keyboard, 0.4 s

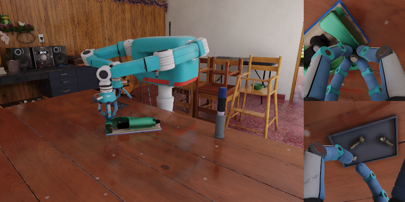R -246 409 1378, 0 100 0, -25 0 -97, 11, tips 0 -12 111, 96 0 109, 0 12 111, -95 0 110. L -224 380 979, 0 100 0, -95 0 -32, 14, tips 0 14 123, 13 0 123, 0 -13 123, -13 0 123. Base. Camera 1216, -1 30 95, 100 2 0

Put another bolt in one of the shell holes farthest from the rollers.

L> r1 s4 x1
